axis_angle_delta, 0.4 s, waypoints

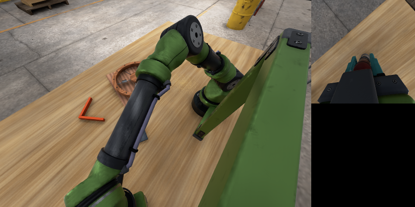R -8 558 142, -37 22 -90, 50 87 1, 39. Camera 23 444 534, 34 -44 -83, -79 -61 0

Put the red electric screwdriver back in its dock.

position: 0.1 0.0 0.0; rotation: -0.65 -0.75 -0.06 0.3; gripper: 7.0
